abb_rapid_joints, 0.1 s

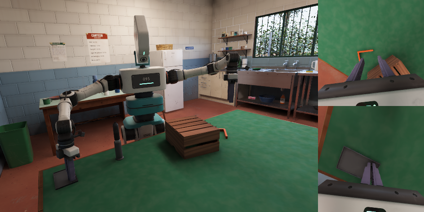R joints 72 59 -84 64 -97 76 -118, 519 -503 16, 3 -5 -100, 83 56 0, 6. L joints 112 68 -95 83 97 -106 -104, 459 460 268, 0 0 -100, 86 -50 0, 53. Torso joints 331. Base. Camera 1371 -314 555, -92 30 -26, 32 95 -5
T_ROB_R: MoveAbsJ [71.6,58.9,-83.7,63.9,-97.1,75.8,-118.4], vmax, fine, tool0;
T_ROB_R: g_MoveTo 5.8;
T_ROB_L: MoveAbsJ [111.8,67.8,-95.3,83.3,96.5,-105.6,-104.0], vmax, fine, tool0;
T_ROB_L: g_MoveTo 52.6;
Set_torso [330.6];
Set_base [0.0,0.0,0.0];

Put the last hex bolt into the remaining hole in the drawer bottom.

T_ROB_R: MoveAbsJ [71.7,58.7,-83.7,63.1,-97.0,75.9,-119.0], vmax, fine, tool0;
T_ROB_R: g_MoveTo 0.0;
